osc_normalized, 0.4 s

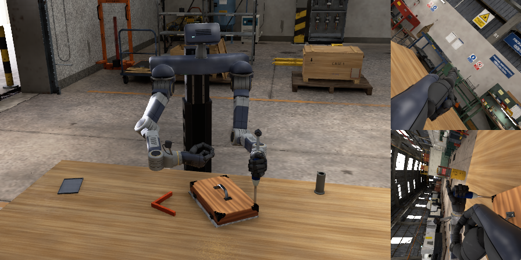R 608 -63 288, -54 78 32, 68 62 -39, 0, tips 17 40 106, 20 51 107, 7 45 63, -10 43 56, -22 42 51. L 751 48 254, 50 -86 5, -86 -50 -11, 0, tips 55 -100 78, 22 -32 66, 5 -33 71, -11 -31 70, -29 -45 76. Base. Camera 2121 -371 946, -92 15 -35, 16 99 -1

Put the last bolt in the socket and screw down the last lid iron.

[0.000, 0.000, 0.000, 0.000, 0.000, 0.000, 1.00, 0.000, 0.000, 0.000, 0.000, 0.000, 0.000, 0.000, 0.000, 0.000, 0.000, 0.000, 0.000, 0.000, 0.000, 0.000, -0.001, -0.002, -0.020, 0.000, 0.000, 0.000, 1.00, 0.000, 0.000, 0.000, 0.000, 0.000, 0.000, 0.000, 0.000, 0.000, 0.000, 0.000, 0.000, 0.000, 0.000, 0.000, 0.000, 0.000, 0.000]
